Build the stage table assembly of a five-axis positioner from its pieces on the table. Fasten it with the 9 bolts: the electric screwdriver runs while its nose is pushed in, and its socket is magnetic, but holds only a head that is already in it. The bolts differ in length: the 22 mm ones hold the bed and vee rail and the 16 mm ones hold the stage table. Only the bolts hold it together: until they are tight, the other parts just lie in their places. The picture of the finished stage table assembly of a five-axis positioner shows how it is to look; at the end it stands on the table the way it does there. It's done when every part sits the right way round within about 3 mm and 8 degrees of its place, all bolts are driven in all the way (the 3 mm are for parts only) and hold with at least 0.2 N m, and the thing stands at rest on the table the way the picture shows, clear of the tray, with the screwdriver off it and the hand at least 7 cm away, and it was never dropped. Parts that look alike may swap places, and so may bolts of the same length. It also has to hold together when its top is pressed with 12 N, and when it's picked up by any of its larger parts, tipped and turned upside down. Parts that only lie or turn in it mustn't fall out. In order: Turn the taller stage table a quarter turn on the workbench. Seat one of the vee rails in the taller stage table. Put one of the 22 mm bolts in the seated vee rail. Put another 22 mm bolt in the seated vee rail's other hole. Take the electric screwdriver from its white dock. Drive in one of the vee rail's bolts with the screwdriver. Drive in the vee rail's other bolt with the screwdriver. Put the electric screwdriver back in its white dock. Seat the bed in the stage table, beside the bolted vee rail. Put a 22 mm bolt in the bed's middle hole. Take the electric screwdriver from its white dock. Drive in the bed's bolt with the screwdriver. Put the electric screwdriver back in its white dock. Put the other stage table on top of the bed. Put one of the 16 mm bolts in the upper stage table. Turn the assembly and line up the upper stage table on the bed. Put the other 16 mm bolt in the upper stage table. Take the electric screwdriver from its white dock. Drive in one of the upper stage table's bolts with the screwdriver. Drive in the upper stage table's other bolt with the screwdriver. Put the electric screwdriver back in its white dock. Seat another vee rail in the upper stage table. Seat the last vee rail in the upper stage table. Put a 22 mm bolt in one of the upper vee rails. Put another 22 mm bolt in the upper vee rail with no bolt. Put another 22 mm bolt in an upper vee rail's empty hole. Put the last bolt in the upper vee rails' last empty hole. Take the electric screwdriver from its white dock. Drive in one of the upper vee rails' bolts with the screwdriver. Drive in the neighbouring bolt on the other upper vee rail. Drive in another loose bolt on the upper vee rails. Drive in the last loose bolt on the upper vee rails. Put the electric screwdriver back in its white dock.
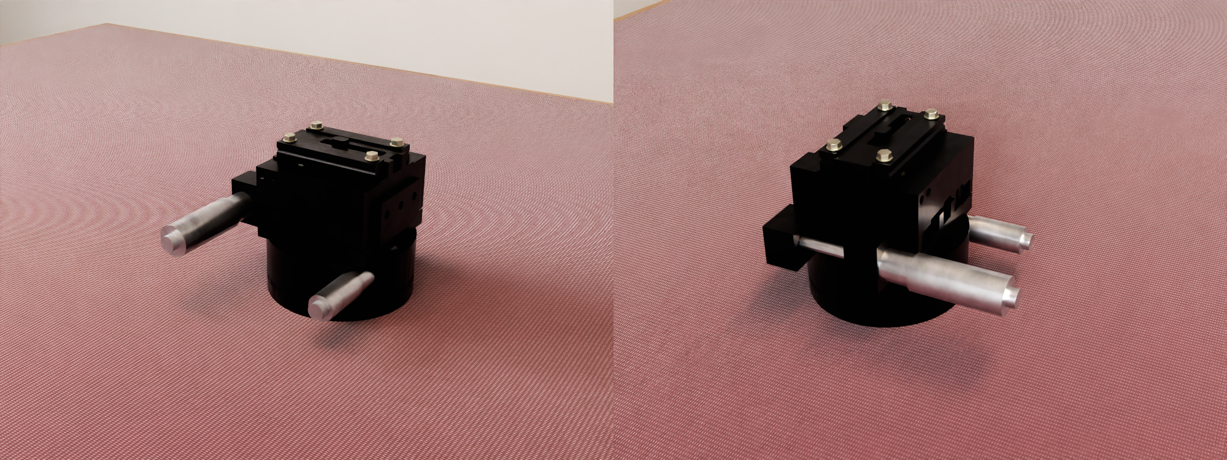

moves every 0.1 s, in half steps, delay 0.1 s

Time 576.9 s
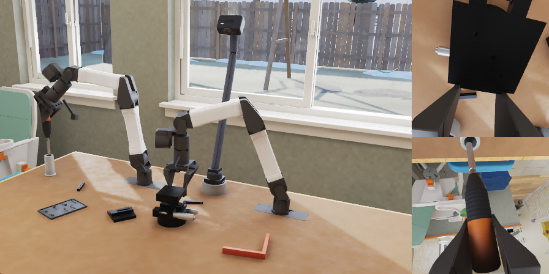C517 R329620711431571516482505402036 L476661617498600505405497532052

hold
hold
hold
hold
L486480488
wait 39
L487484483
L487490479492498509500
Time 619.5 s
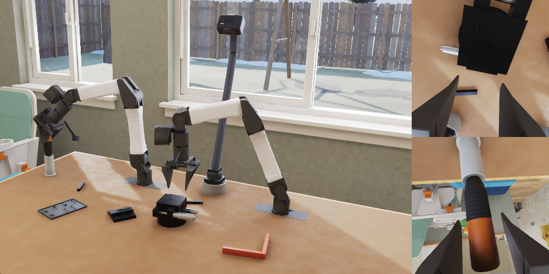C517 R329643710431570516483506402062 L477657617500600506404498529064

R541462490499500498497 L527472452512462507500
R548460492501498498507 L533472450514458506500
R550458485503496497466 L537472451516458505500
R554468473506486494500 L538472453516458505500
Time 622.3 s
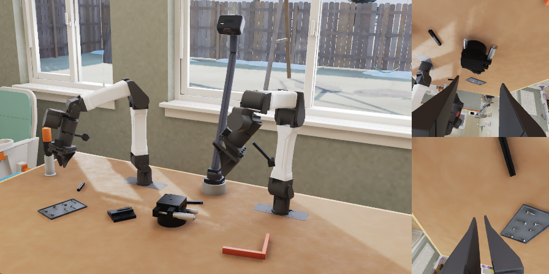C517 R360656663470595490594528481013 L518629585440578520468500405064

R525522459514456490500
R526522461514456490500
R526522461514456490500
R526522463514456490500
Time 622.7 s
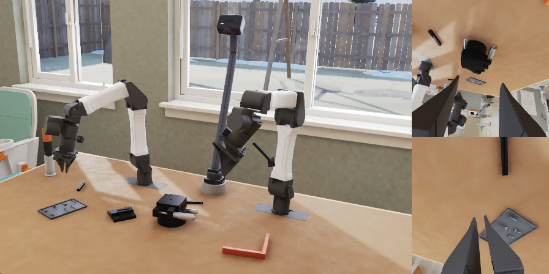C517 R364660656478597491597523508013 L518629585440578520468500405064

R529522464514456490500
R528522462514456490500
R528522460514456490500
R524522455514456490500
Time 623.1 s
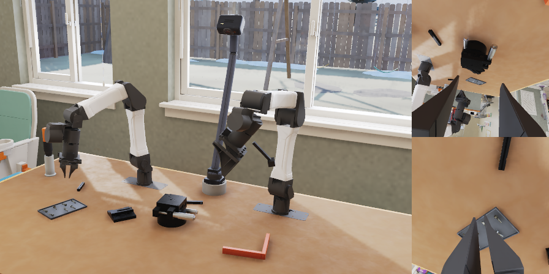C517 R368663649485599494592516534013 L518629585440578520468500405064

R518520449514456490500
R510518436512456492500
R503518428512456492500
R503522426512456492500
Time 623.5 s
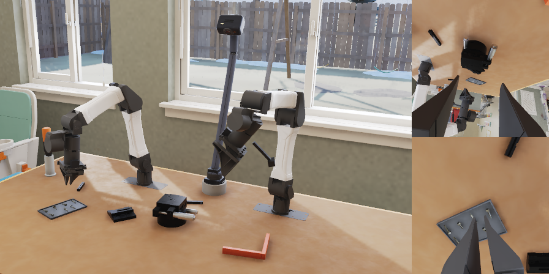C517 R371666640492600498581508558013 L518629585440578520468500405064

R504526430512458490500
R506534446508468493500
R504542465505480496500
R503540482
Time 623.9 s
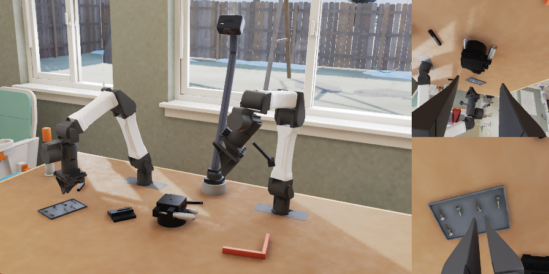C517 R372671630496600503567500575013 L518629585440578520468500405064

R500536492
R501528498
hold
hold
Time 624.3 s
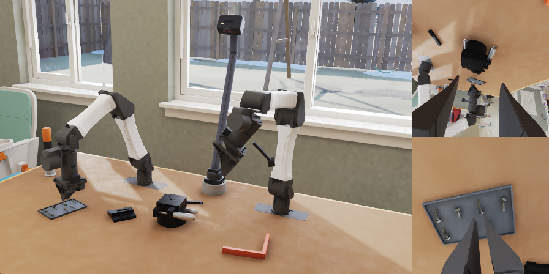C517 R371676628496600503565501576013 L518629585440578520468500405064

hold
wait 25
R501510502502498499500
R497518505502496499500
R499524504
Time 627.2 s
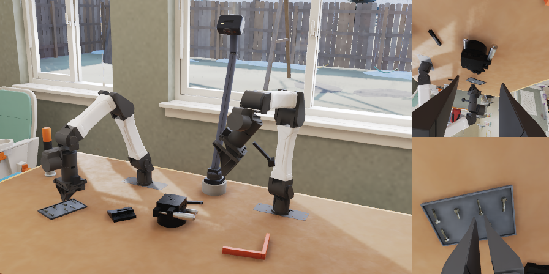C517 R371677628496600503565500576013 L518629585440578520468500405064

R499528504
R497526505
R497526505
R497520505
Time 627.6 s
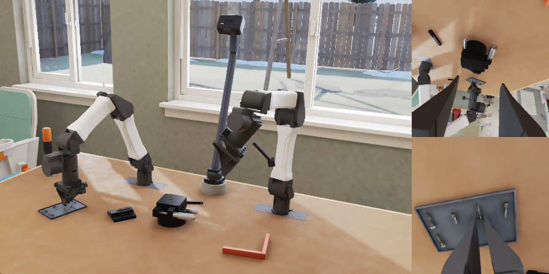C517 R371681629496600503564500577013 L518629585440578520468500405064

R499514504
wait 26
R499508504502500499494
hold
hold
